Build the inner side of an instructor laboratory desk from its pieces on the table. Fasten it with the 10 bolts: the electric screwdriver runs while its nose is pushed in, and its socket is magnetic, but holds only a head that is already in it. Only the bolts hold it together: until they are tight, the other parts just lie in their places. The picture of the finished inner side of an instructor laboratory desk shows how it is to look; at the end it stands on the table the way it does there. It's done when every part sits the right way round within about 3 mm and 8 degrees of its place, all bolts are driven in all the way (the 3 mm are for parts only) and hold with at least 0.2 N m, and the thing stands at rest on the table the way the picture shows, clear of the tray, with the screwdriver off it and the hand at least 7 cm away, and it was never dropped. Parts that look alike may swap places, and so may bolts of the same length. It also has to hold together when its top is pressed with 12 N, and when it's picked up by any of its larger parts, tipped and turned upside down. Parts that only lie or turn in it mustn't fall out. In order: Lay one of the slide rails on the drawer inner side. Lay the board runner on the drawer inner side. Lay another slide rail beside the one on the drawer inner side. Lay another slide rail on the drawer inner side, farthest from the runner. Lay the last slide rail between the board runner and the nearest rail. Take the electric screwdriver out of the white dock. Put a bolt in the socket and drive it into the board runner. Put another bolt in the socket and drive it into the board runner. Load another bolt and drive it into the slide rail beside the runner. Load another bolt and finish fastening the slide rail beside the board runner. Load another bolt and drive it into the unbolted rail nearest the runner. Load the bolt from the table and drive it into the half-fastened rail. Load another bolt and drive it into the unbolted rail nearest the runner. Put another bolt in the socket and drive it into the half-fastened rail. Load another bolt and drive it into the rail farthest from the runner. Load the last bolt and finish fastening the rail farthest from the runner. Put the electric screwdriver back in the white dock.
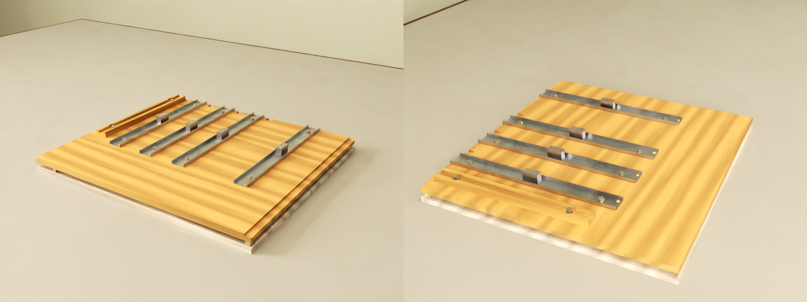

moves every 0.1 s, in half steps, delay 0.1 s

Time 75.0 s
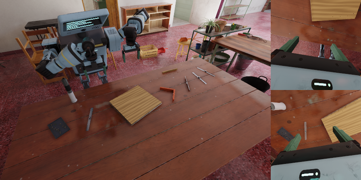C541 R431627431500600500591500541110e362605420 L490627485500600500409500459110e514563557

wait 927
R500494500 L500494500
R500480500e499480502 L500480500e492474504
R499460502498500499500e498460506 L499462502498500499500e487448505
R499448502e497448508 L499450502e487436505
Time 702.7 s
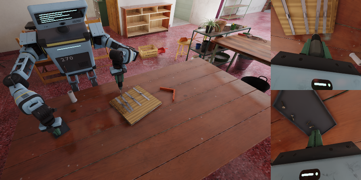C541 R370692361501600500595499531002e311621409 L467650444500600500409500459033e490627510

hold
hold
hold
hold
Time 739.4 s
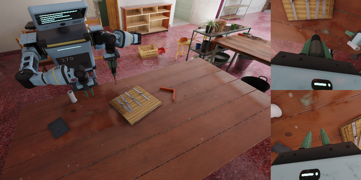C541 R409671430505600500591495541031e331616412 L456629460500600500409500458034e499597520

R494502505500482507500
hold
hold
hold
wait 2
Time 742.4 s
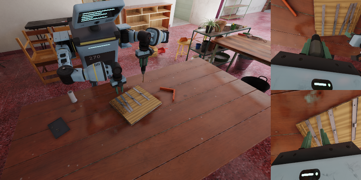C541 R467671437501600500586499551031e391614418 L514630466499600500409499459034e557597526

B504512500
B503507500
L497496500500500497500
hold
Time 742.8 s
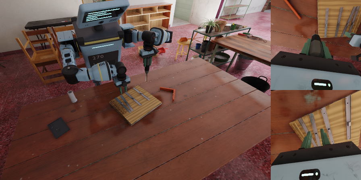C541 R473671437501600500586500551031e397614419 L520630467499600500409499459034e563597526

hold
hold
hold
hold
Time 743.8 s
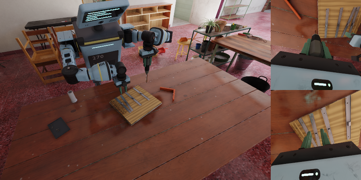C541 R473671437501600500586499551031e397614419 L520630466501600500409500459034e563597526

hold
hold
hold
hold
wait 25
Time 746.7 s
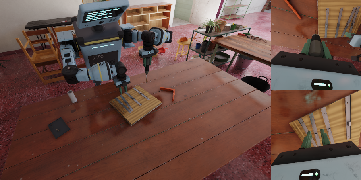C541 R473671437501600500586499551031e397614419 L520630466501600500409500459034e563597526

hold
hold
hold
hold
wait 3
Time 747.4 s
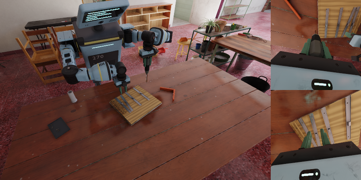C541 R473671437501600500586499551031e397614419 L520630466501600500409500459034e563597526

hold
hold
hold
hold
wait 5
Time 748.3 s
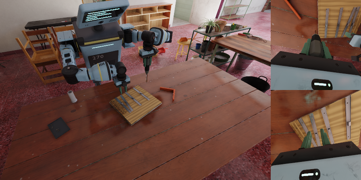C541 R473671437501600500586499551031e397614419 L520630466501600500409500459034e563597526

hold
hold
hold
hold
hold
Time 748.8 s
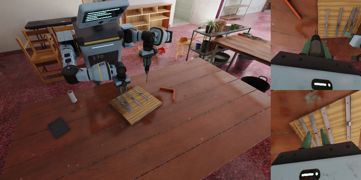C541 R473671437501600500586499551031e397614419 L520630466501600500409500459034e563597526

hold
hold
hold
hold
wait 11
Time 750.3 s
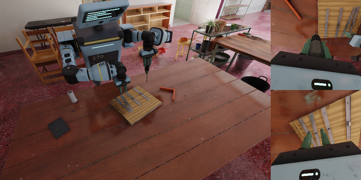C541 R473671437501600500586499551031e397614419 L520630466501600500409500459034e563597526

hold
hold
hold
hold
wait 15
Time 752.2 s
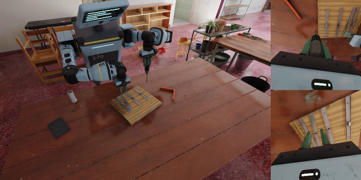C541 R473671437501600500586499551031e397614419 L520630466501600500409500459034e563597526

hold
hold
hold
hold
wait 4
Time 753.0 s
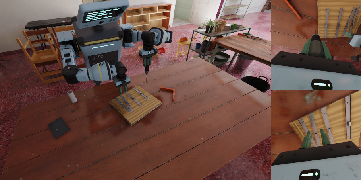C541 R473671437501600500586499551031e397614419 L520630466501600500409500459034e563597526

R501502498500500500503
R504510488
R510522475500500500491
R515534462
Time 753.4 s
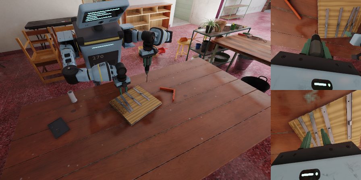C541 R473672435501600500586499551033e398615419 L520629466501600500409500459034e563597526

R518540457502500501495
R514538463
R508534474
R505530486
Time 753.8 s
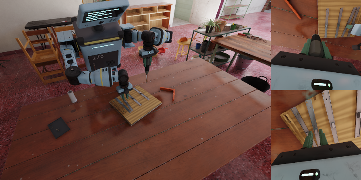C541 R477681427500600501586500551022e400618421 L520630466501600500409500459034e563597526

R501526496
R500520500
R500514500
R500508500
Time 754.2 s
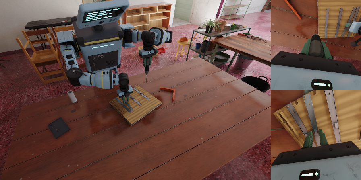C541 R477686426500600501586500551022e401621422 L520629466501600500409500459034e563597526

R500502500500500500478
hold
hold
hold
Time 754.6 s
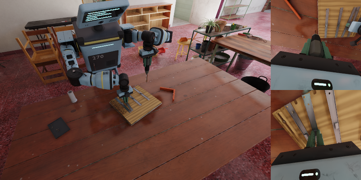C541 R477686426500600501586500551007e401621422 L520630466501600500409500459034e563597526

hold
hold
hold
hold
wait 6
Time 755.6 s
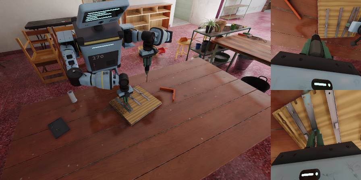C541 R477686426500600501586500551007e401621422 L520630466501600500409500459034e563597526

hold
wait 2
R499490502
R498474503
R490458508498492499500
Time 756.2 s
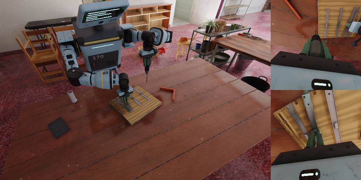C541 R477685426500600501586500551007e401621422 L520630466501600500409500459034e563597526

R481450513498482499500
R477458516500478500500
R479474517502480501500
R486488512500488500500
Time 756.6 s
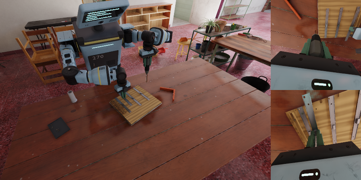C541 R473676429501600500579500562007e397616419 L520629466501600500409500459034e563597526

R494496505500494500500
hold
hold
hold
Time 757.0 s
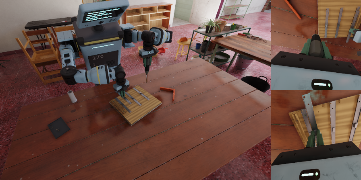C541 R472675430501600500576499565007e395615418 L520630466501600500409500458034e563597526

hold
hold
hold
hold
R500500500
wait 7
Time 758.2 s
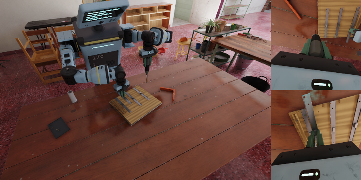C541 R472675430501600500576499565007e395615418 L520630466501600500409500459034e563597526

hold
hold
hold
hold
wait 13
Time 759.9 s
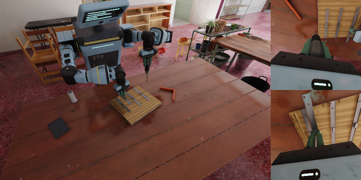C541 R472675430501600500576499565007e395615418 L520630466501600500409500459034e563597526

hold
hold
hold
hold
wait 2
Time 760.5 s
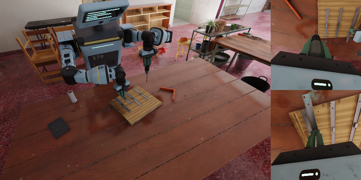C541 R472675430501600500576499565007e395615418 L520630466501600500409500459034e563597526

hold
hold
hold
hold
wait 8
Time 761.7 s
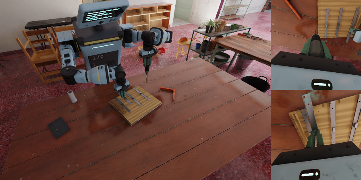C541 R472675430501600500576499565007e395615418 L520630466501600500409500459034e563597526

hold
hold
hold
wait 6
R506504499
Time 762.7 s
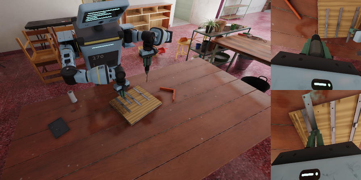C541 R472675430501600500576499565007e395615418 L520630466501600500409500459034e563597526

R514512498
R525522496
R535530495500502500500
R533532494
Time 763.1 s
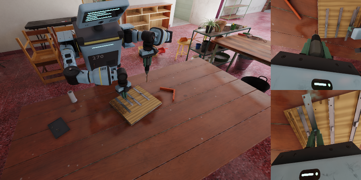C541 R476679429500600501576499565007e398616419 L520629466501600500409500459034e563597526

R522528496
R511524498500500500500
R503520500
R500514500
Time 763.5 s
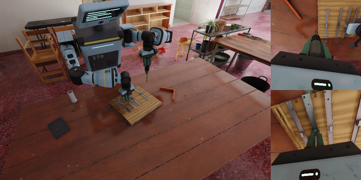C541 R480685428500600501576500564007e404620423 L520629466501600500409500459034e563597526

R500510500
R500510500
R500508500
R499508502
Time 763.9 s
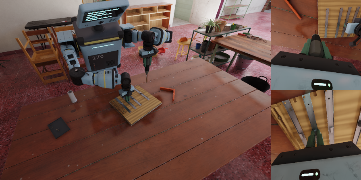C541 R480686428500600501576500564007e404621423 L520629466501600500409500459034e563597526

hold
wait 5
Re501496498
hold
hold
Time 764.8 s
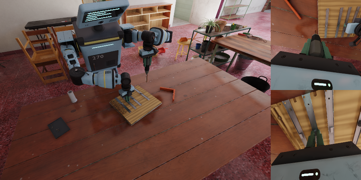C541 R480686428500600501576500564007e404620423 L520630467501600500409500459034e563597526

hold
R499504502
R499502502500500500514
R500502500500500500509
R500500500
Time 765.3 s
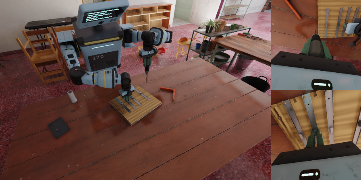C541 R480687428500600501576500565012e404620423 L520630466501600500409500458034e563597526

hold
hold
hold
R500496500
R500484500
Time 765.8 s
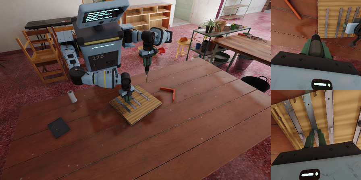C541 R480687428500600501576500564016e404620423 L520629466501600500409500459034e563597526

R498472503500500500505
R489460512
R480454522500500500507
R473454532
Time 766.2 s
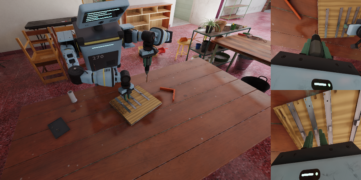C541 R479681429500600501576500565021e403617422 L520630466501600500409500459034e563597526

R470462535
R476472527
R486482517
R493492507
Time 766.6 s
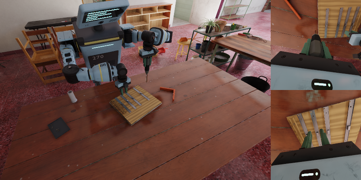C541 R474672436500600500576500564028e398613419 L520629466501600500409500459034e563597526

R499498502500500500505
hold
R500500500500500500497
hold
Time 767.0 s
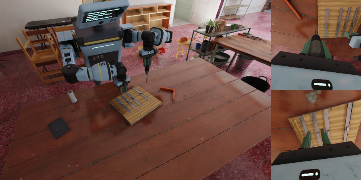C541 R473671437500600500576500564033e398613418 L520630466501600500409500458034e563597526

hold
hold
hold
hold
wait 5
